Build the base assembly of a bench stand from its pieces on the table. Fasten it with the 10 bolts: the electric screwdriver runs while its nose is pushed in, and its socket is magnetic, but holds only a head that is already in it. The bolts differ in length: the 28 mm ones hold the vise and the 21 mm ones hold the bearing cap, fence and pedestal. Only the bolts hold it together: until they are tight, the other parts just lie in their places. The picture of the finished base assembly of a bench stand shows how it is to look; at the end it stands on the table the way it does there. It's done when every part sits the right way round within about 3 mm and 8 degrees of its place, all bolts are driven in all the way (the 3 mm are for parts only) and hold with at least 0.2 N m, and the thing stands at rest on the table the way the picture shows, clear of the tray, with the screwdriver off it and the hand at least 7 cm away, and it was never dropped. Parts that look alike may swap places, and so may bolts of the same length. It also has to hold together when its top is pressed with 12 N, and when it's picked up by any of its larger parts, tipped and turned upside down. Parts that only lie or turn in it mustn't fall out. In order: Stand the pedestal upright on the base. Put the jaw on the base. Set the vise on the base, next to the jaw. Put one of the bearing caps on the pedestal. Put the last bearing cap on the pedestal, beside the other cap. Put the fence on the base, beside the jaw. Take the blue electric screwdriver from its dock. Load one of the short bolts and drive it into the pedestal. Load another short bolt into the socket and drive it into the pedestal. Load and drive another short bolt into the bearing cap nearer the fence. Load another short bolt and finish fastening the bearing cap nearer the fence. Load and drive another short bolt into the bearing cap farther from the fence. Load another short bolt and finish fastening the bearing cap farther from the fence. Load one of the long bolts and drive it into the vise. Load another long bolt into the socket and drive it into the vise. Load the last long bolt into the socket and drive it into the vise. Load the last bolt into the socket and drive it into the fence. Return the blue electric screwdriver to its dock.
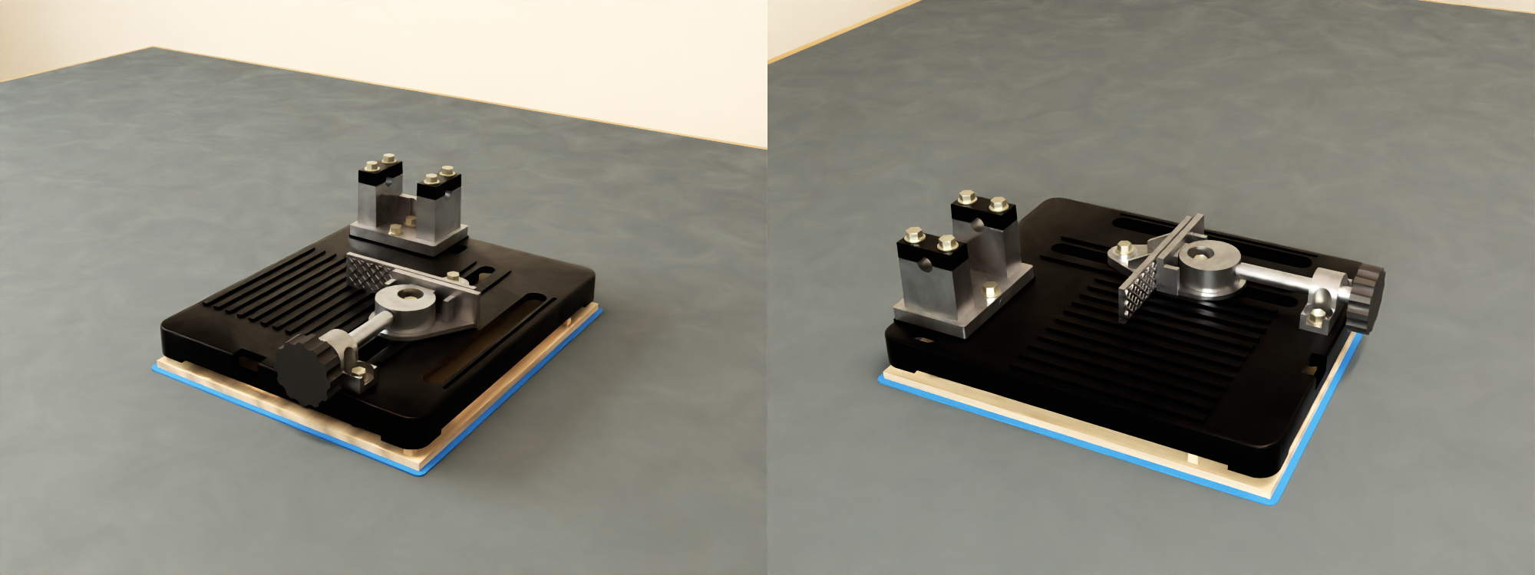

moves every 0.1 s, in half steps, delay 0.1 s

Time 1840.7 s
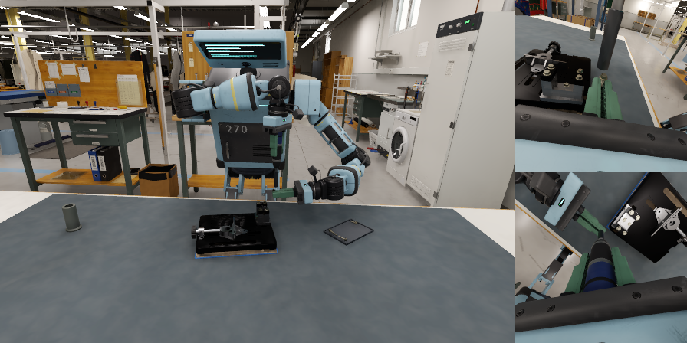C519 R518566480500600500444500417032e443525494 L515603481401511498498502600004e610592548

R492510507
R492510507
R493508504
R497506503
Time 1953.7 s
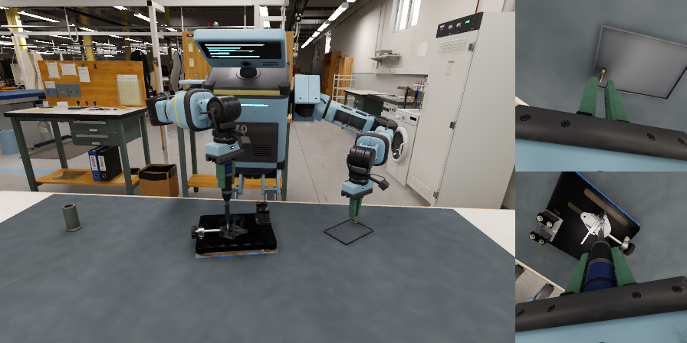C519 R479579442500600500444500417031e421532493 L587621474500600500417500443013e629556538

R500506500
R501504502
R500502500
R500502500
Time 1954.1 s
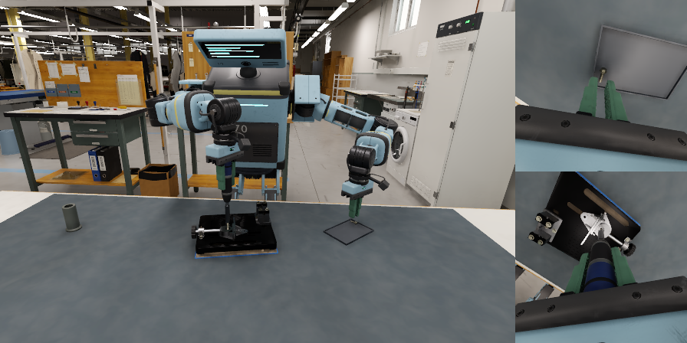C519 R479581442500600500444500417031e421533493 L587621474500600500417500443013e629556538

R500504500
R500504500
R500506500
R500506500
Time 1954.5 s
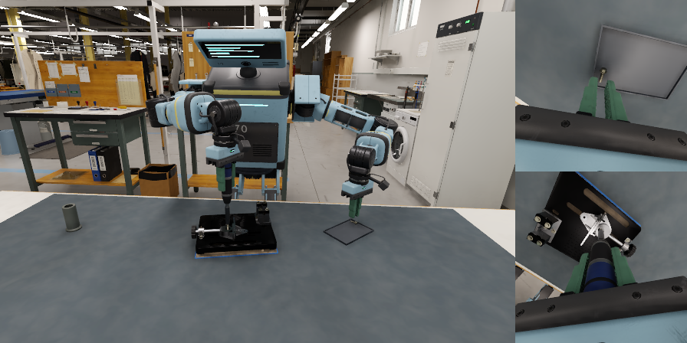C519 R479582442500600500444500417031e421533493 L587621474500600500417500443013e629556538

R500508500
R500508500
R500508500
R501506502
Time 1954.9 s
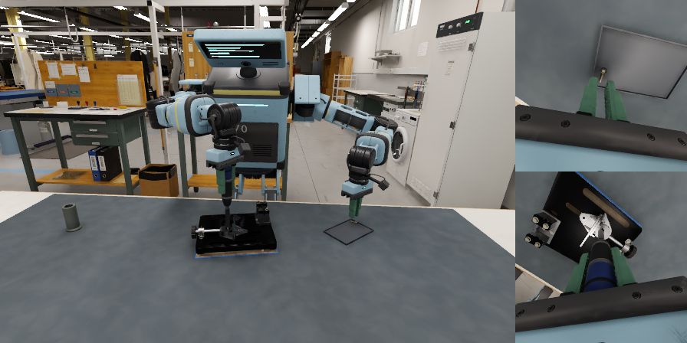C519 R479584442500600500444500417031e421534493 L587621474500600500417500443013e629556538

R501506502
R500506500
R500504500
R500504500
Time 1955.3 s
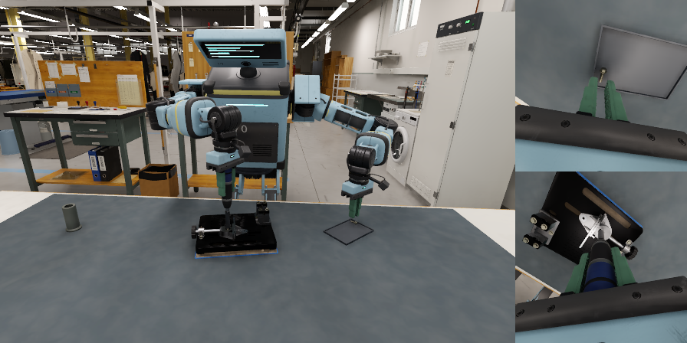C519 R479586442500600500444500417031e421535493 L587621474500600500417500443013e629556538

R500504500
hold
R500502500
R500502500
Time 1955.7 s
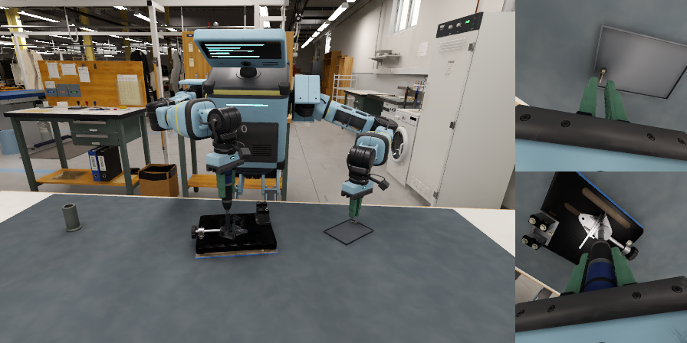C519 R479587442500600500444500417031e421536493 L587621474500600500417500443013e629556538

R500502500
R500498500
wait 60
R500502500
R500510500
R500518500
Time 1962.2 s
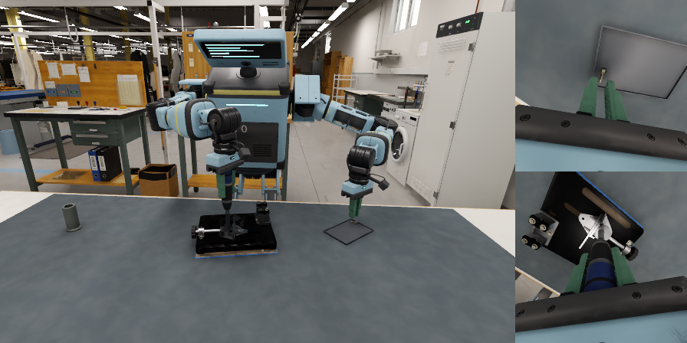C519 R479587442500600500444500417031e421536493 L587621474500600500417500443013e629556538

R500520500
hold
hold
hold
